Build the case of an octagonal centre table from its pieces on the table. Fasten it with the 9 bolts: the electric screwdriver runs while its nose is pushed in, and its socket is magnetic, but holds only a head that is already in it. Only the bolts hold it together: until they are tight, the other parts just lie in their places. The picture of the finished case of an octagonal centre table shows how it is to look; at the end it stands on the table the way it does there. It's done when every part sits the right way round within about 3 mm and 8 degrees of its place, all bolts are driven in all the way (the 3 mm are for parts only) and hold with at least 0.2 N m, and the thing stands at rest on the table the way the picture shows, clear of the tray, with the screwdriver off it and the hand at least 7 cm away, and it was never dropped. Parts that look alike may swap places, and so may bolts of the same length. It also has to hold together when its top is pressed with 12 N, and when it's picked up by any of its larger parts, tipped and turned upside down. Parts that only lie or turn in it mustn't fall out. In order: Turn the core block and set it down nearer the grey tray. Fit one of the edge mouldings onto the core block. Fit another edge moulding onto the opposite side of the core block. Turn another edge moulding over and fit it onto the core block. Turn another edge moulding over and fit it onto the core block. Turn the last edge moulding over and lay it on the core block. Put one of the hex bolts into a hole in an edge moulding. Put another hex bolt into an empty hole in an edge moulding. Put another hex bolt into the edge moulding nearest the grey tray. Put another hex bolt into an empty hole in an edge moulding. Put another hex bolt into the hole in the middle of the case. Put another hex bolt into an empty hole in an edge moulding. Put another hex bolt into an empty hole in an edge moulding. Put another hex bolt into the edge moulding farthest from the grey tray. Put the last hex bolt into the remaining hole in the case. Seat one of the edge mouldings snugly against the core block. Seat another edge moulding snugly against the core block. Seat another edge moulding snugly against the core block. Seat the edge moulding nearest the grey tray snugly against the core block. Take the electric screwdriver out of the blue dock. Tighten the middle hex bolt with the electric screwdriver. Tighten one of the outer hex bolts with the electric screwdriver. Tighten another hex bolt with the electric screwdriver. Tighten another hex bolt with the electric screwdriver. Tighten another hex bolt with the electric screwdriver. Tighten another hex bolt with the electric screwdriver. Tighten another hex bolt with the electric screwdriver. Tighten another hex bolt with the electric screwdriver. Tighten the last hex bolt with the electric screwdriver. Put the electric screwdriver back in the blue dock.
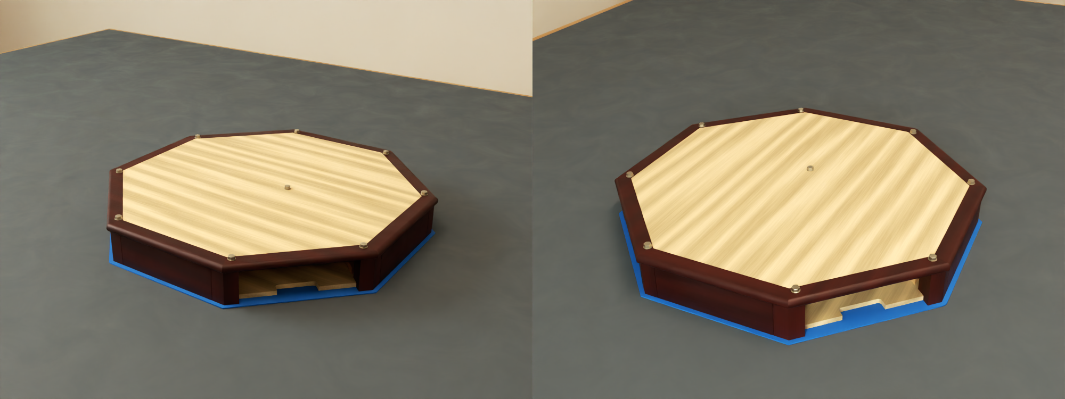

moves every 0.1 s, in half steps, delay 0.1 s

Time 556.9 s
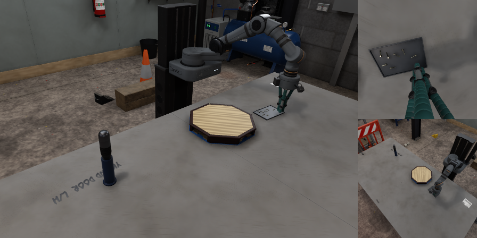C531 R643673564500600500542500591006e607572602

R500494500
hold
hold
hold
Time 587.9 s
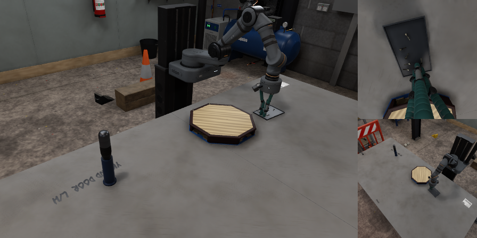C531 R619676557500600500591500458007e592562590

hold
R496502496
hold
hold
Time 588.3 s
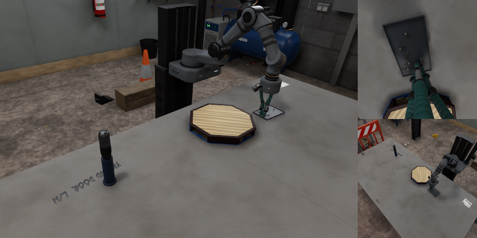C531 R618676556500600500591500458007e592561590

R496500498
hold
hold
hold
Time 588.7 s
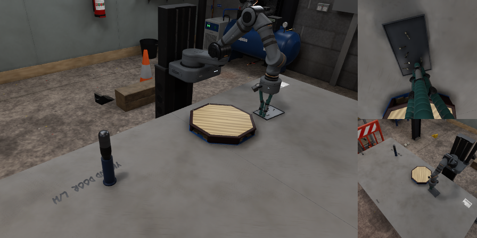C531 R618676556500600500591500458008e592561590

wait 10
R498498498
hold
R498496498
hold
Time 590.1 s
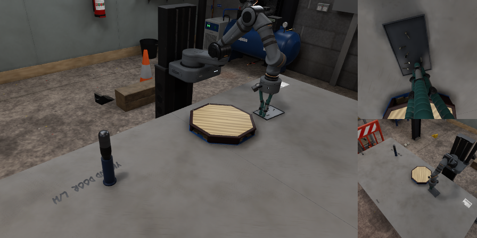C531 R618676556500600500591500458008e592561590

R498496496
R498496496
R498496498
R498496498
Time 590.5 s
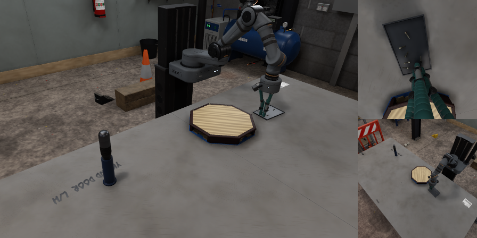C531 R618675556500600500591500458008e591561590

R496496496
hold
R498498498
R498498498
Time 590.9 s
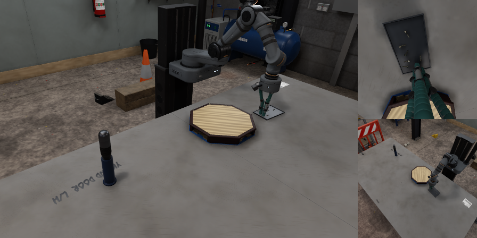C531 R617674556500600500591500458007e591561590

hold
R498500498
hold
R498500498
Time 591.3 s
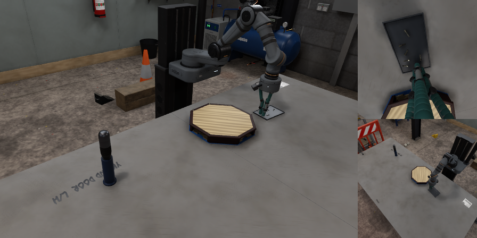C531 R617674555500600500591500458007e591560590

hold
hold
R500502502500500500497
hold
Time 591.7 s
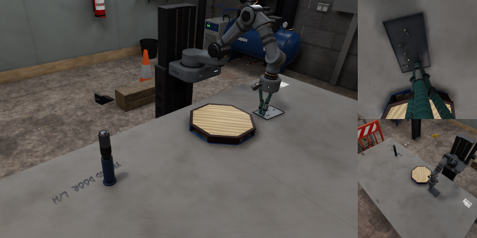C531 R617674555500600500591500458007e590560590

hold
hold
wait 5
R500498500
R500496500
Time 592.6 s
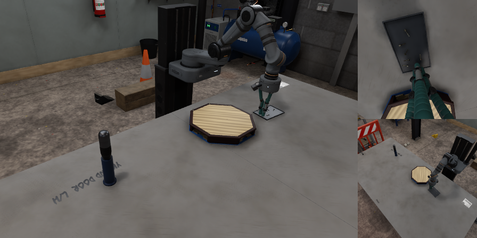C531 R617674555500600500591500458006e591560590

R500492498
R500488498
R500488500
R500490500
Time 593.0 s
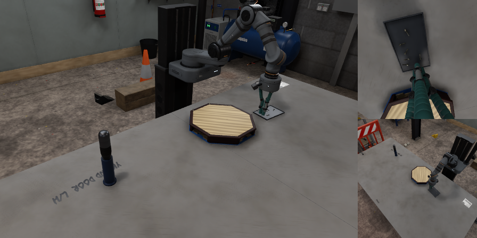C531 R617672555500600500591500458006e590560591

hold
hold
hold
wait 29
R500494500
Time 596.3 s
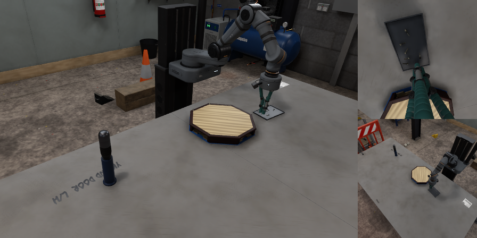C531 R617671555500600500591500458006e589559591

R498478498
R494460496
R487452493
R477456488
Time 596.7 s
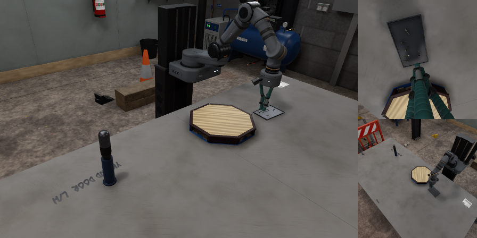C531 R616665555500600500591500458006e588557593

R464464481
R454474471
R439486464
R435500463
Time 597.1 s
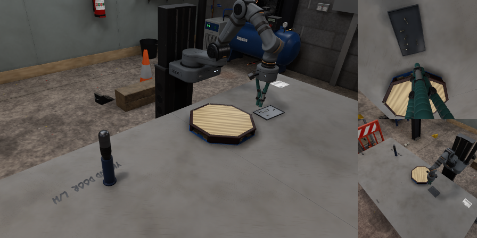C531 R607658550500600500591500458006e581554593

R452512471
R473522484e499508486
R490528495500500502500
R498526498
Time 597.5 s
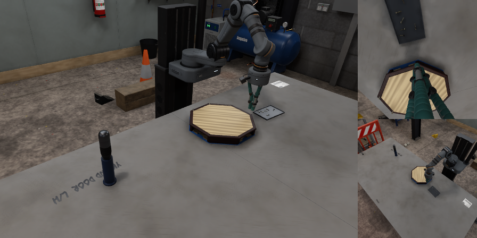C531 R598661544500600501591500458006e576554589

R498516498
hold
hold
hold
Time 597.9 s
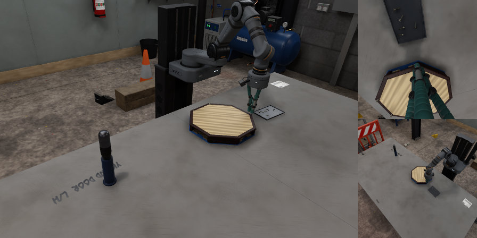C531 R598664544499600501591501458006e578555587

hold
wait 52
R498502498
R498504498
R498504498
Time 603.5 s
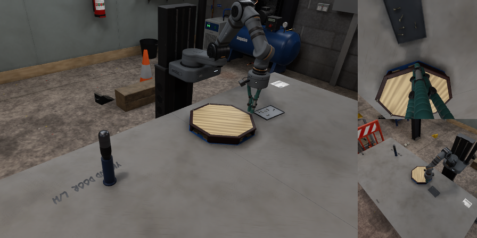C531 R598664544499600500591501458006e578555587

hold
R500502500
R500504500
R500504500
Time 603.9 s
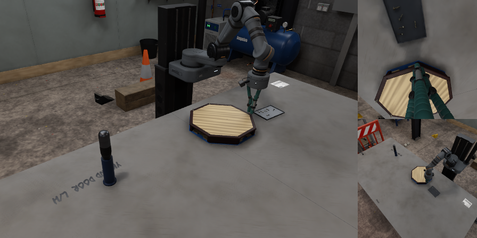C531 R598665544499600500591501458006e578556587

R500504500
hold
hold
hold
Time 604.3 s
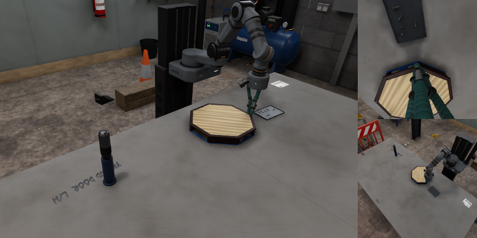C531 R598666544499600500591501458006e578556586

hold
hold
hold
hold
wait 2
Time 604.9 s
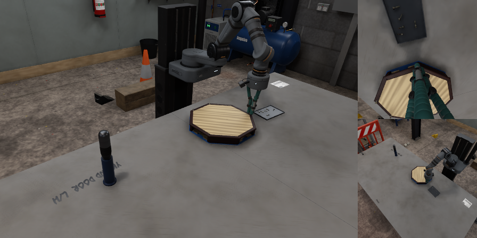C531 R598665544499600500591501458006e578556586

hold
hold
hold
hold
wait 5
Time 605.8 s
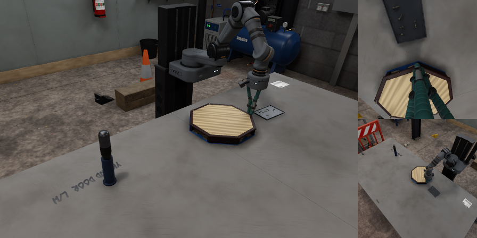C531 R598665544499600500591501458006e578556586

hold
hold
hold
hold
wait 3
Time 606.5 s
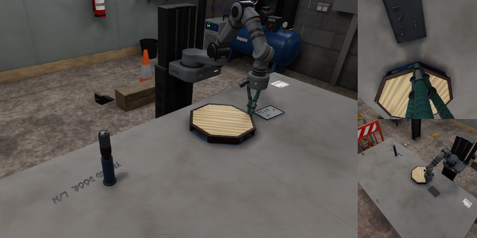C531 R598665544499600500591501458006e578556586

R500500500500500500503
hold
hold
hold
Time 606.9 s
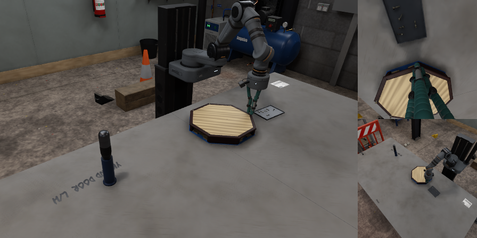C531 R598665544499600500591501458008e578556586

hold
hold
hold
hold
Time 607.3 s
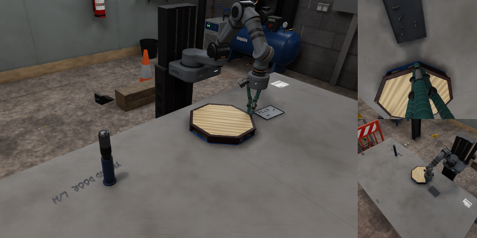C531 R598665544499600500591501458008e578556586

hold
R498500500
hold
R498498498
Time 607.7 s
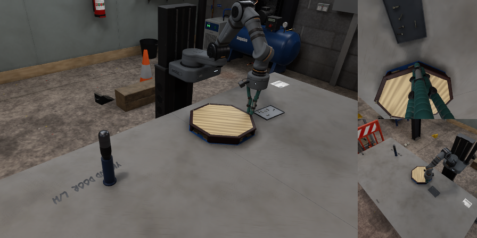C531 R597665544499600500591501458008e578556586

R498498498
R496498498
R496498498
R496496498
